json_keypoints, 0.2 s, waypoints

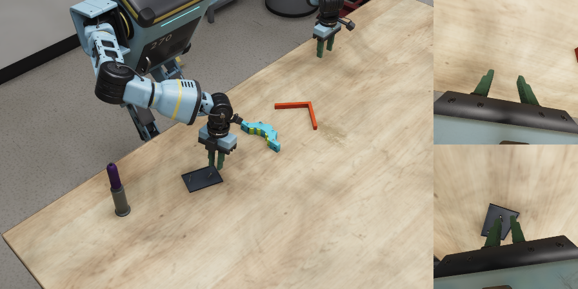R 571 -223 50, 5 -17 -98, 97 24 0, 20. L 473 435 101, 0 0 -100, 4 -100 0, 50. Base. Camera 1423 -960 1251, -54 47 -70, 68 73 -4
{"right": {"points": [565.1, -202.7, 168.2, 551.1, -228.0, 50.0, 590.0, -218.4, 50.2]}, "left": {"points": [472.8, 434.5, 221.2, 474.0, 399.4, 101.2, 471.4, 469.6, 101.3]}, "base": [0.0, 0.0, 0.000]}

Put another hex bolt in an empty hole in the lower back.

{"right": {"points": [555.5, -207.8, 158.0, 544.7, -245.5, 42.8, 583.5, -235.2, 42.8]}, "left": {"points": [472.6, 434.6, 222.1, 473.9, 399.6, 102.1, 471.3, 469.8, 102.1]}}
